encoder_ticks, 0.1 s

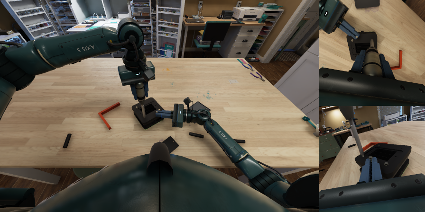R joints 17 23 -31 91 -73 52 -80, 452 5 840, 18 98 -10, 98 -18 0, 3. L joints 93 27 -83 100 -85 97 -87, 436 74 981, 0 0 -100, -34 94 0, 33. Torso joints 354. Base. Head 0 48. Camera 107 0 1280, 67 0 -74, 0 -100 0
2238,2305,1692,3088,1215,2634,1137,3,3110,2360,1099,3191,1078,3156,1062,33,354,0,0,2048,2049,2595

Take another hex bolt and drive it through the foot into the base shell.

2240,2307,1685,3082,1205,2634,1144,6,3103,2361,1095,3190,1070,3148,1060,0,354,0,0,2048,2050,2595
